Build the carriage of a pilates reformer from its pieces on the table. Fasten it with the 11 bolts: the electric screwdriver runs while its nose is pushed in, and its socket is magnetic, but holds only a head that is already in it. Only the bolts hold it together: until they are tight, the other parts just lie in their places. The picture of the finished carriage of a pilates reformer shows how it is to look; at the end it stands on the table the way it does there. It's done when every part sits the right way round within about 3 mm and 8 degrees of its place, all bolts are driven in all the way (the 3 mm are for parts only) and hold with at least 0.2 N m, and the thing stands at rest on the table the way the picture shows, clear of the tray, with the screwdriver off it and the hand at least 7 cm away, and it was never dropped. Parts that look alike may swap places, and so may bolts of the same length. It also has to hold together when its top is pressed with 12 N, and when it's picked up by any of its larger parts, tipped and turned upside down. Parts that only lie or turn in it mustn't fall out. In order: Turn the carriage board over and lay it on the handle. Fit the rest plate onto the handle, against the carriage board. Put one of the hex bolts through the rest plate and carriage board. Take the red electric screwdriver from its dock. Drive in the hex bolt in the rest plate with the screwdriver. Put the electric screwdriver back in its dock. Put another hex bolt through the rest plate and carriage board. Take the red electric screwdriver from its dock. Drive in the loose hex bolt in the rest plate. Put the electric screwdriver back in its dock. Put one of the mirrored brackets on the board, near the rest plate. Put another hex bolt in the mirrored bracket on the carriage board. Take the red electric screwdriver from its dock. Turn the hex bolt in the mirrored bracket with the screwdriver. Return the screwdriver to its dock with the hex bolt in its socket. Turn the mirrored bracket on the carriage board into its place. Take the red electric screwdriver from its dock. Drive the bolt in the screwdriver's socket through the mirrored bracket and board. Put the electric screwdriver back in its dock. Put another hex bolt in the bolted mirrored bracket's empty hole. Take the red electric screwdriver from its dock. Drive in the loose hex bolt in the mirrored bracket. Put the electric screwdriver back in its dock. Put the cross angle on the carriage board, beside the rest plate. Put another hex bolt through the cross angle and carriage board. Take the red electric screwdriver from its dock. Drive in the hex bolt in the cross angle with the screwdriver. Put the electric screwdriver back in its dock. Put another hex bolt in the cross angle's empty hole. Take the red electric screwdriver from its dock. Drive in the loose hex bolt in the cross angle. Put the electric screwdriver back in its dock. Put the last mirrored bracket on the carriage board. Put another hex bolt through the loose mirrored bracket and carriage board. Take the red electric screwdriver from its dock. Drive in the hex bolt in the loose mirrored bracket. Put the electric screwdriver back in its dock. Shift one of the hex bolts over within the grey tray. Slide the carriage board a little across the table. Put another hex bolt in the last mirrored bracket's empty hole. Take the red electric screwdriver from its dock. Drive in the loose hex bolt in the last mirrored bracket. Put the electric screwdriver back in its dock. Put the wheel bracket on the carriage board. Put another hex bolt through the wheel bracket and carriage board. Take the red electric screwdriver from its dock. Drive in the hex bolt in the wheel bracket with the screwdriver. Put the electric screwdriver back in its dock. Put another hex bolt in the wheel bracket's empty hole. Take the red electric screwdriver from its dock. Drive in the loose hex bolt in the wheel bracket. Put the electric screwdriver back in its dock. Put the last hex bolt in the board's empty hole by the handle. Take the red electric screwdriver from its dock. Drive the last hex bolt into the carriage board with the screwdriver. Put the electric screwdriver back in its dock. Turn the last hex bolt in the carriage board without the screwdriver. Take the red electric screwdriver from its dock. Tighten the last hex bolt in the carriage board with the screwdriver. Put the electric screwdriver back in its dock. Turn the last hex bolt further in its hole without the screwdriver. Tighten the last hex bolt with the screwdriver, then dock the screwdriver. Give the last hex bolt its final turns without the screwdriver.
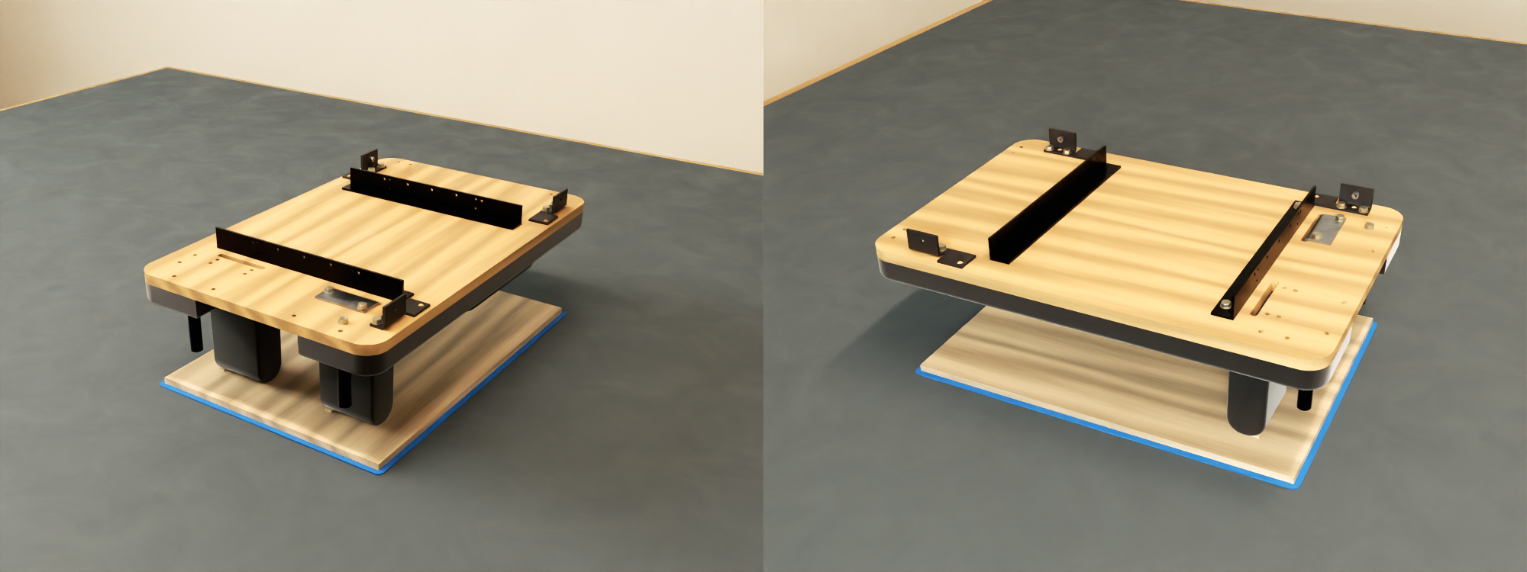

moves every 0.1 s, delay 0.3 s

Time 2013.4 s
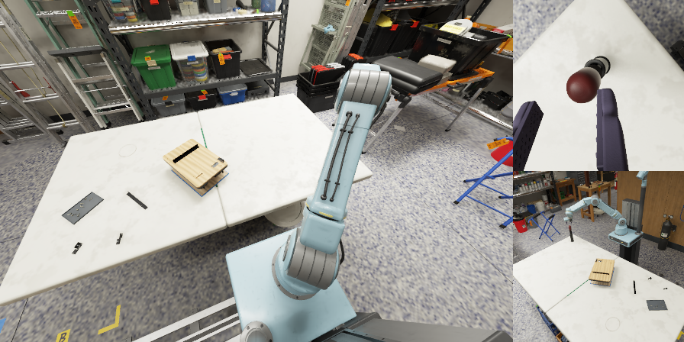C552 R621622410546589492481501402046e563549345

R500505501
R500503500
hold
hold
hold
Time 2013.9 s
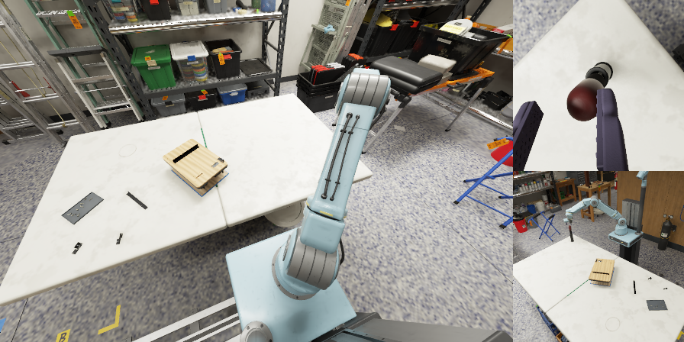C552 R623626410546588492482501402046e564551347

hold
hold
hold
hold
hold
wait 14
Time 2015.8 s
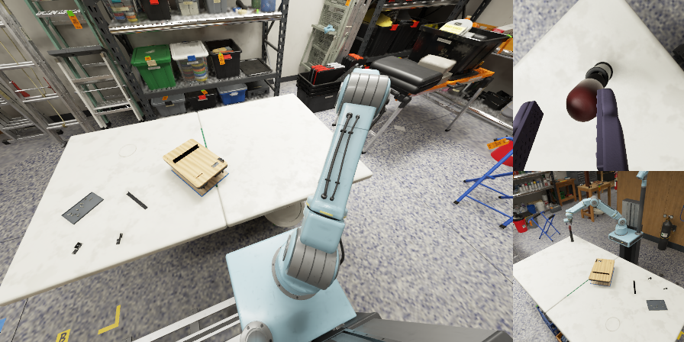C552 R623626410546588492482501402046e564551347

hold
hold
hold
hold
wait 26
R500504500499500499500
